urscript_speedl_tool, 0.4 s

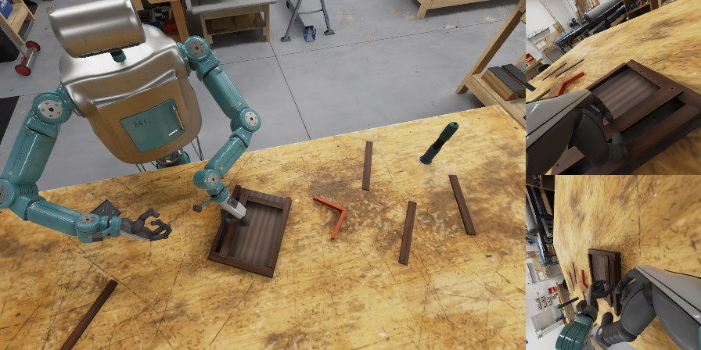R -334 798 354, 86 -25 45, 41 86 -29, 26, tips 16 19 106, 17 76 108, 6 43 74. L -128 936 391, -12 98 -16, -96 -8 26, 14, tips 17 -27 107, 17 -66 107, 7 -45 63. Base. Camera 961, -2 84 54, 100 3 0

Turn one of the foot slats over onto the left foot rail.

speedl(in_tool([0.000, 0.000, 0.000, 0.00, 0.00, 0.00]), a=5) # right
rq_move(186) # right
set_thumb([0.000, 0.000, 0.000]) # right
set_index([0.000, 0.000, 0.000]) # right
set_middle([0.000, 0.000, 0.000]) # right
speedl(in_tool([0.000, 0.000, 0.000, 0.00, 0.00, 0.00]), a=5) # left
rq_move(220) # left
set_thumb([-0.001, 0.019, 0.007]) # left
set_index([-0.003, -0.016, 0.007]) # left
set_middle([0.000, 0.000, 0.000]) # left
set_base([0.000, 0.000, 0.000])
